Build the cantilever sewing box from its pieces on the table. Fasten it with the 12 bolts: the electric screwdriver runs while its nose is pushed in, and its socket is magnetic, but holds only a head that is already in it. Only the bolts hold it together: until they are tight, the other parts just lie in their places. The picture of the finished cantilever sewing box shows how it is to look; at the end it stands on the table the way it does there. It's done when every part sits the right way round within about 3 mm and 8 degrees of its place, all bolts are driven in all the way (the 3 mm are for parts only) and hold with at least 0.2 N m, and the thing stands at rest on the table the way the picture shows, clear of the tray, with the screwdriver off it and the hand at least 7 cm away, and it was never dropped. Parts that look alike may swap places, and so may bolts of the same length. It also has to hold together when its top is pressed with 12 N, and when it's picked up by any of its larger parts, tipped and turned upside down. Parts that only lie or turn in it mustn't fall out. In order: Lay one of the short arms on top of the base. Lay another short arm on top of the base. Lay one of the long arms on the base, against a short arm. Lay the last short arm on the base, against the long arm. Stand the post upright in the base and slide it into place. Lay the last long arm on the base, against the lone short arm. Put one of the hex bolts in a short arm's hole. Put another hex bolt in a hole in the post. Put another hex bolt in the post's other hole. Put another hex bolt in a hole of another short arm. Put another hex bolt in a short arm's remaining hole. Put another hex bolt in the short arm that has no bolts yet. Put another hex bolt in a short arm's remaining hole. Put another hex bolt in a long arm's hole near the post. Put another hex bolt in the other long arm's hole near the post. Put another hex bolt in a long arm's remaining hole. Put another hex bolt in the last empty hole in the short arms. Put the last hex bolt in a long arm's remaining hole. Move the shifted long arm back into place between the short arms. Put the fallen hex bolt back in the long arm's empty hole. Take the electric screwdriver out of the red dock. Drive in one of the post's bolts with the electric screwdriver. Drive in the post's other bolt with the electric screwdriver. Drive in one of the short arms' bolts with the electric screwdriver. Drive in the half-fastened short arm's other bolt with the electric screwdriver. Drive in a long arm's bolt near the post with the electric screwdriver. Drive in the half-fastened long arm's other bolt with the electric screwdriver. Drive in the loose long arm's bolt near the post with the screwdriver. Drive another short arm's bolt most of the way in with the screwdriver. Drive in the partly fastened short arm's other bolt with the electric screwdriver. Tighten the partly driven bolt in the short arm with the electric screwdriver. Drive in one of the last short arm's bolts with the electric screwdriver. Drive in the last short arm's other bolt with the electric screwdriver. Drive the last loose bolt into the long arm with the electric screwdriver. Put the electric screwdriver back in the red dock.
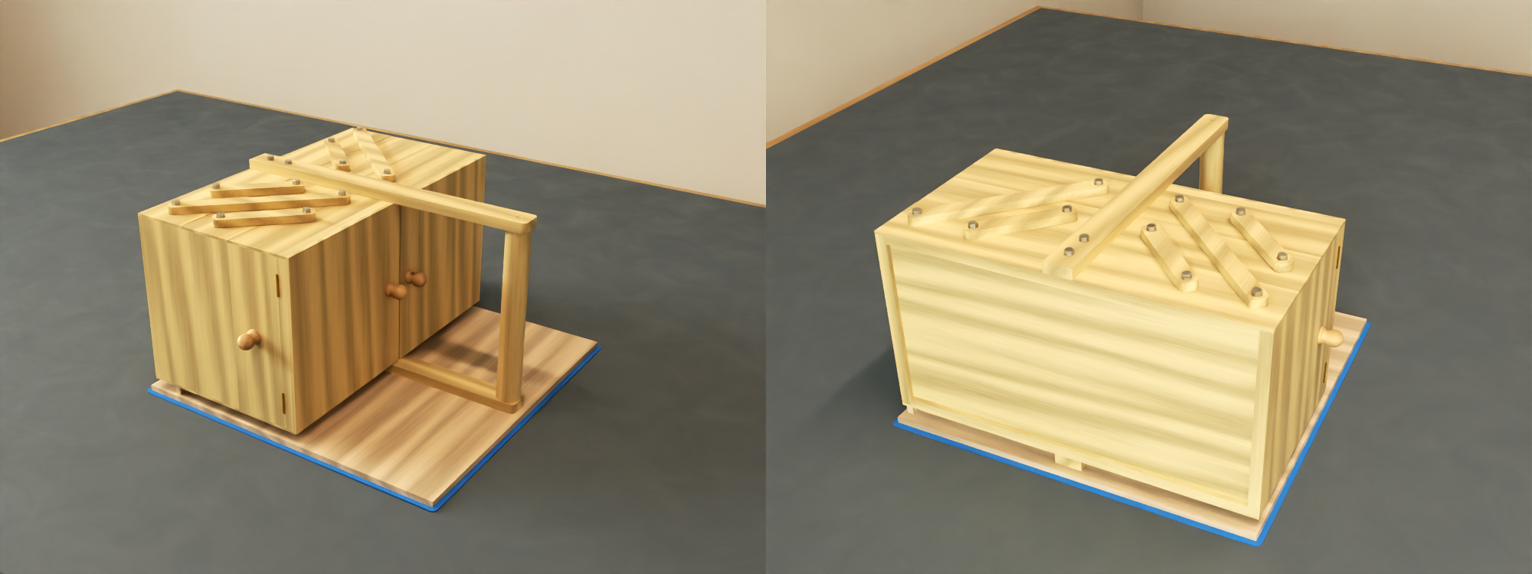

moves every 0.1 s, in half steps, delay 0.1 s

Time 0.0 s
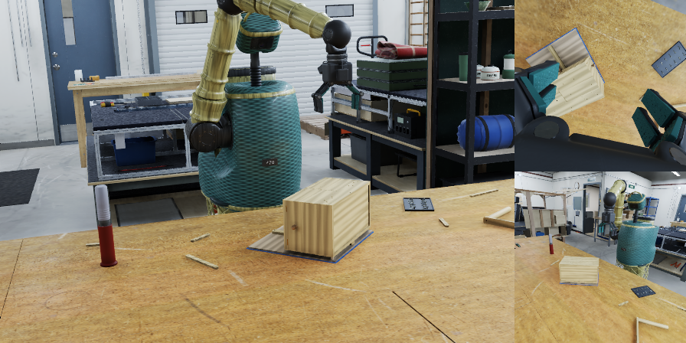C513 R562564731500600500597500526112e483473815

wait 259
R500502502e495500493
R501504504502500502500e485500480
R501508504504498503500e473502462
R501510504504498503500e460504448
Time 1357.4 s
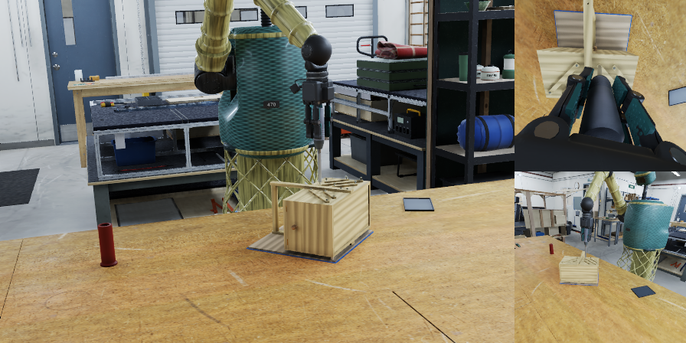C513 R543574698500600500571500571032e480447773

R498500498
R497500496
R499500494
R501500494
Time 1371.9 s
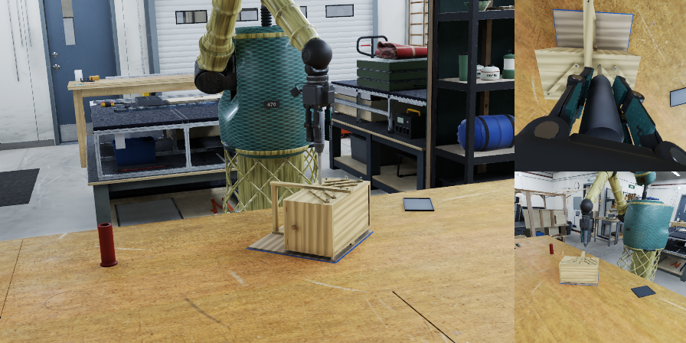C513 R543577698500600500571500571032e490446777

hold
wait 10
R500502500
R502494502
R502486502
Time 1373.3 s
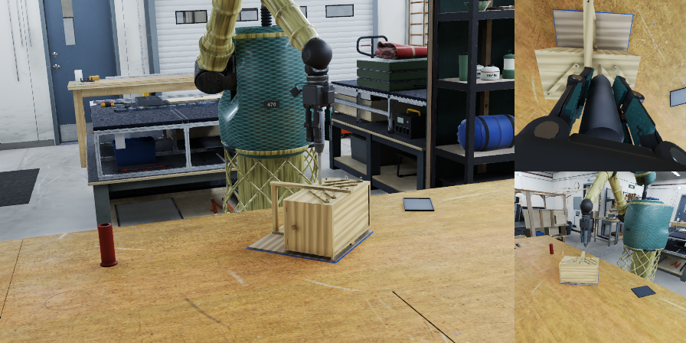C513 R543577698500600500571500571032e490446777

R505484507
R514480514
R523486521
R531496528
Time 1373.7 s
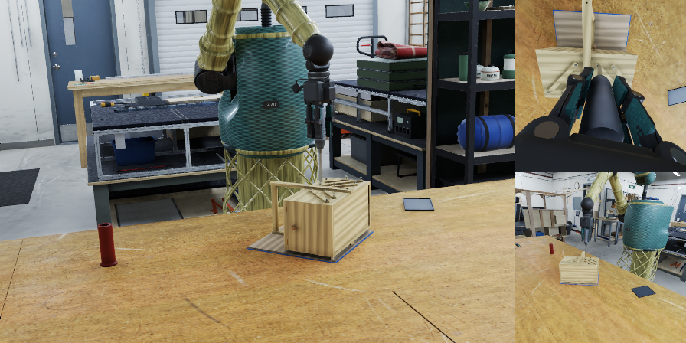C513 R545574699500600500571500571032e490444779

R531500526
R523500521e507498505
R512498514
R503500504
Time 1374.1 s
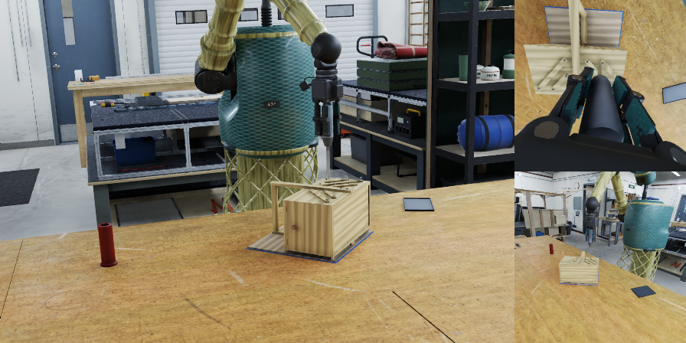C513 R551573704499600500571500571032e493443781

hold
hold
hold
hold
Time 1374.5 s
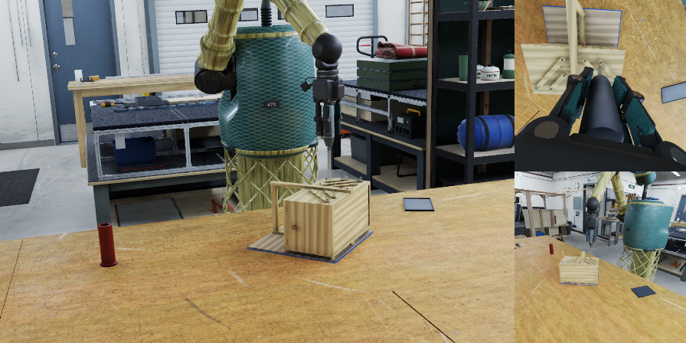C513 R551574705500600500571500571032e493443781

hold
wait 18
R497496504
R495494505
R493492507
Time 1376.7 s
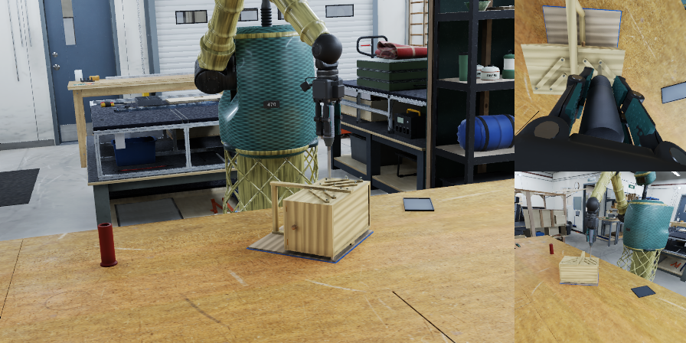C513 R551574705500600500571500571032e493443781

R491492509
R493496507
R495500505
hold
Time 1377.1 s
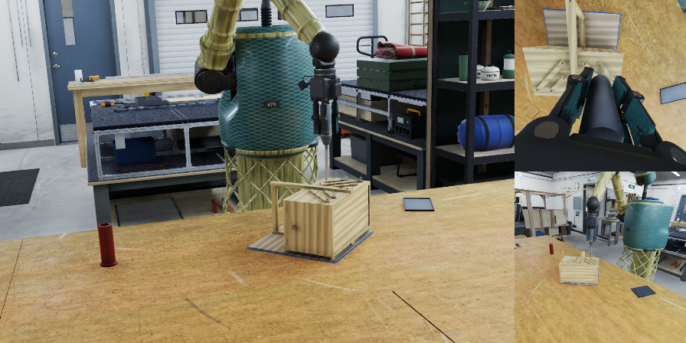C513 R550573706500600500571500571032e492442783

hold
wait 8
R498498500
hold
hold
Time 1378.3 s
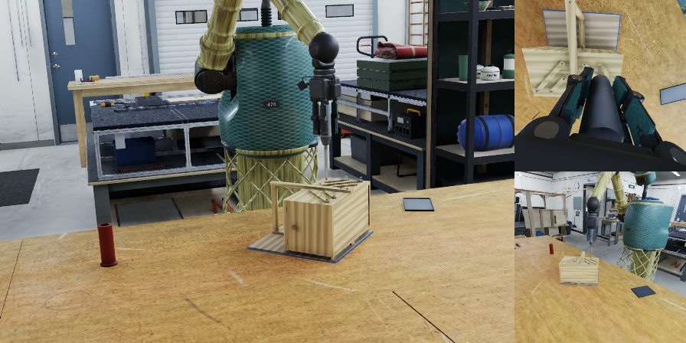C513 R549573707500600500571500571032e492442783

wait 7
R500498500
hold
R500500500
R500502500
hold
R500500502
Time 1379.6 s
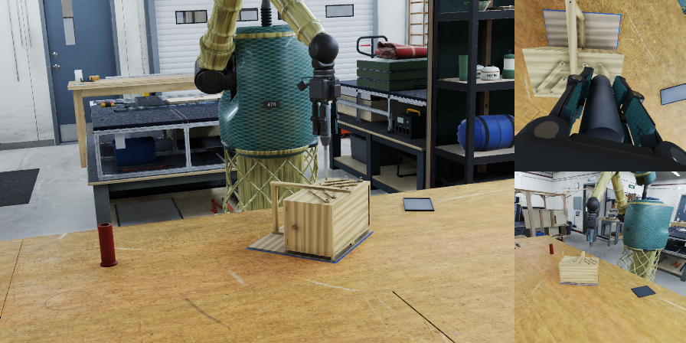C513 R549574706500600500571500571032e492442782

R502500502
hold
R502500500
R500502502
